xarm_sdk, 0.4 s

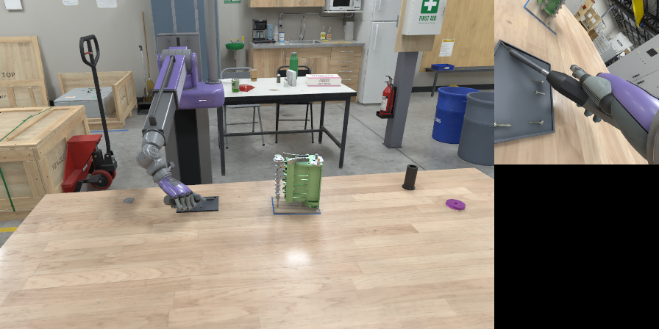R 818 41 21, 21 6 -97, 57 80 18, 0, tips 65 96 79, 21 45 89, 5 36 83, -11 33 78, -28 41 74. Base. Camera 1833 150 659, -90 9 -42, 11 99 -1
arm.set_servo_cartesian([818.4, 41.1, 21.2, 169.6, 7.8, 143.2])
arm.set_gripper_position(0)
arm.move_thumb(64.9, 96.4, 79.0)
arm.move_index(21.4, 45.1, 89.3)
arm.move_middle(4.8, 36.1, 83.2)
arm.move_ring(-10.7, 32.7, 78.1)
arm.move_little(-28.3, 41.0, 73.5)
base.move(0.0, 0.0, 0.0)

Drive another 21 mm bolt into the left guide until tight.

arm.set_servo_cartesian([825.9, 51.9, 25.1, 154.3, 10.0, 147.4])
arm.move_thumb(64.4, 96.1, 79.8)
arm.move_index(21.4, 43.2, 85.4)
arm.move_middle(4.9, 35.5, 78.7)
arm.move_ring(-10.7, 32.3, 73.9)
arm.move_little(-28.4, 40.7, 72.0)
